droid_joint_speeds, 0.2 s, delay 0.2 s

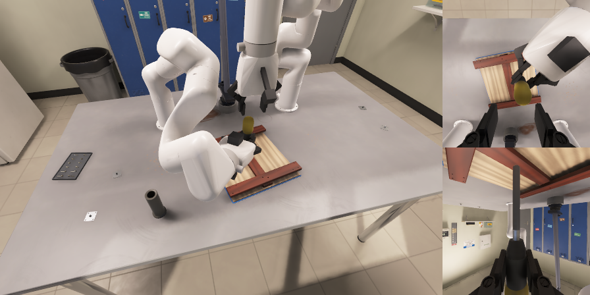R joints 41 57 -56 75 83 140 34, 487 -58 217, -75 61 -26, -63 -77 -1, 29. L joints 30 15 14 81 -3 84 44, 470 -39 328, 0 0 -100, 0 -100 0, 56. Camera 940 -231 658, -69 14 -71, 22 98 -2

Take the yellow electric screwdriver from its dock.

[0.06, -0.03, -0.01, 0.07, -0.01, -0.03, 0.00, 1.00, 0.00, 0.00, 0.00, 0.00, 0.00, 0.00, 0.00, 0.37]
